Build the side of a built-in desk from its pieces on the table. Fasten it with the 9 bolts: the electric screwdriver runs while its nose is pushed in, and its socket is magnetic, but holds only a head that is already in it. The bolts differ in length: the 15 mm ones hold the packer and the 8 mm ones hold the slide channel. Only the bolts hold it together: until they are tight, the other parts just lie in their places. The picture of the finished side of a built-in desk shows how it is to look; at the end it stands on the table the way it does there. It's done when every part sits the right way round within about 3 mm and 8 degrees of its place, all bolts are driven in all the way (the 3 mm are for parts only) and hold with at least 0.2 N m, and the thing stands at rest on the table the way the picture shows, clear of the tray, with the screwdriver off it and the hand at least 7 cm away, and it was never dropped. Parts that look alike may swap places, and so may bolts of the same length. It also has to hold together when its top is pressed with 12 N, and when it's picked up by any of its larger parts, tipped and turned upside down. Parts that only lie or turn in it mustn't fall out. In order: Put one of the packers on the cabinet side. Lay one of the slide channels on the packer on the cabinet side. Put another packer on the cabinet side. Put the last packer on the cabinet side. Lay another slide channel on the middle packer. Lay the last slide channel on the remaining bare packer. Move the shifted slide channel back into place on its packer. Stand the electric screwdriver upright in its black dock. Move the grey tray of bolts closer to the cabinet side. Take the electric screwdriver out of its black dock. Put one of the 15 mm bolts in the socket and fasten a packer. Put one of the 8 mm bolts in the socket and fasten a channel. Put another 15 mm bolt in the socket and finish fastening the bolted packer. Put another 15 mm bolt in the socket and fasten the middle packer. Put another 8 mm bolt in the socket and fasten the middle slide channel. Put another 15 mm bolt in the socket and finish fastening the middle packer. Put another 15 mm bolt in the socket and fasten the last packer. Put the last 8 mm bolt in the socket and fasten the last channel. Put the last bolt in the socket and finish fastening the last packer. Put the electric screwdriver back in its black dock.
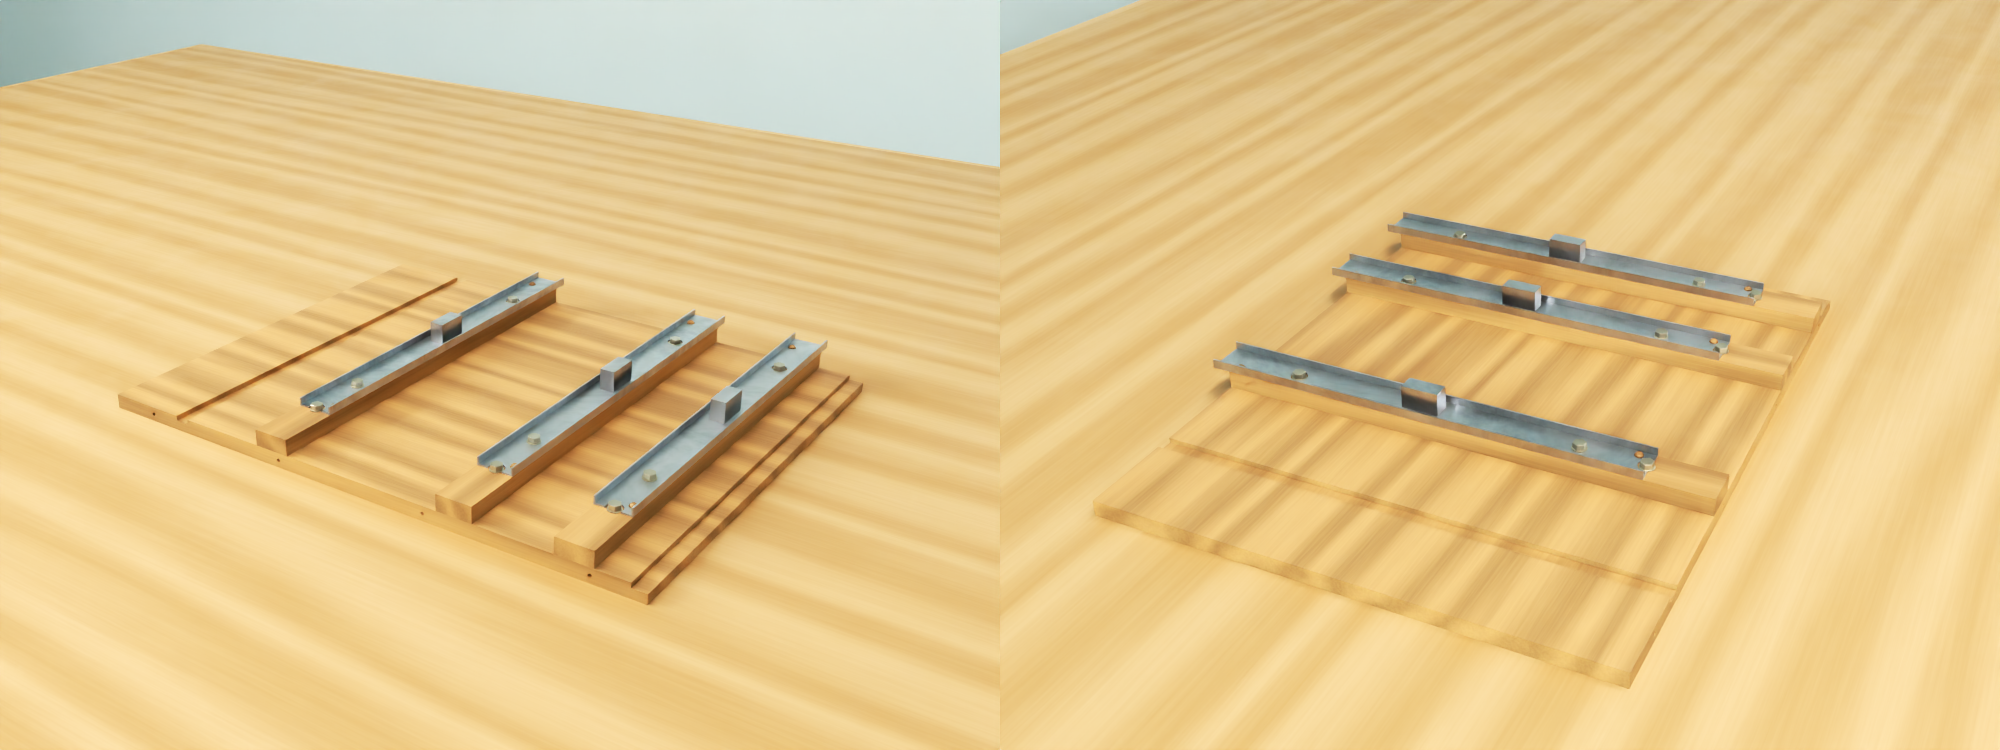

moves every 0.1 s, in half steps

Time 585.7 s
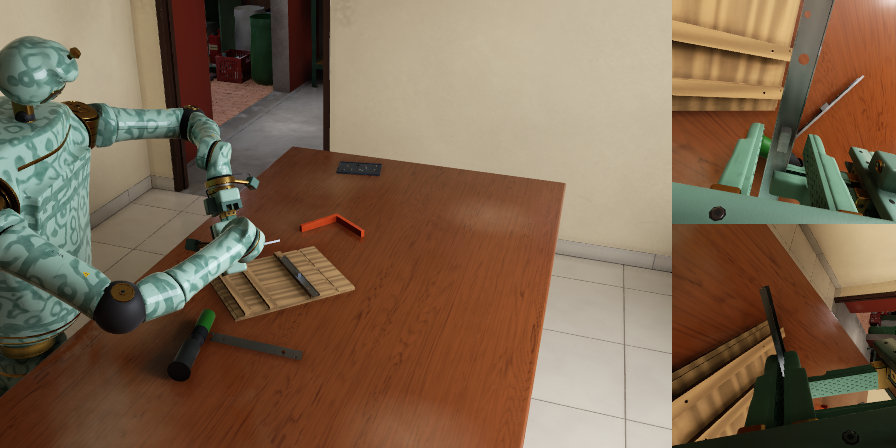C527 R437701605461558572474419552003e408675509 L446704608525584452536446424035e406658703

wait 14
L500498500500500500465
hold
hold
L498500500
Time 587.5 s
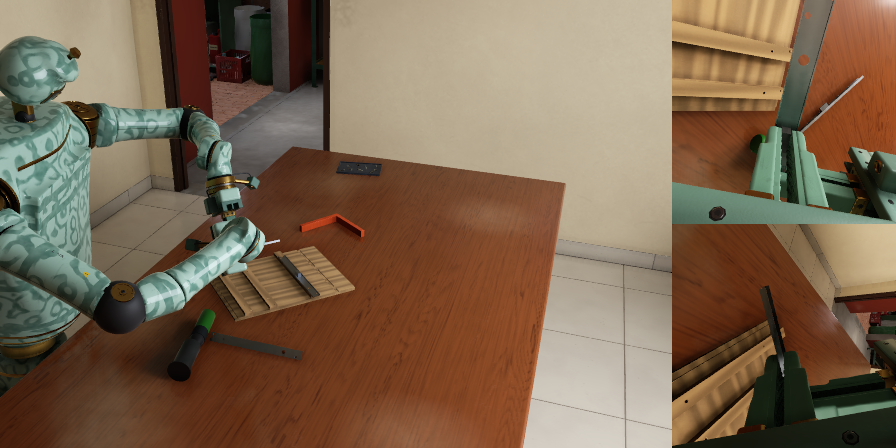C527 R437701605461558572474419552003e408675509 L446704608525584452536446424007e406658703

hold
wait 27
R500498500500500500514
hold
hold
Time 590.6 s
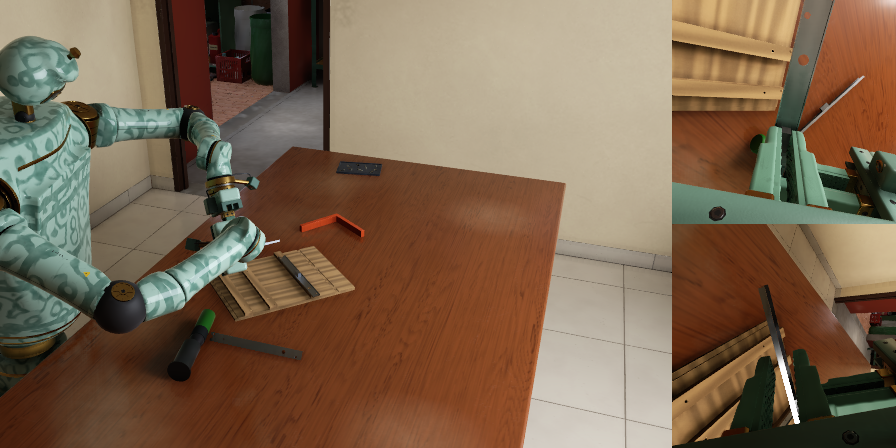C527 R437701605461558571474419552017e408675509 L446704608524584452536446424007e406658703

hold
R498500498
R502496494
R506490486
R510480476 L502500500506508498500
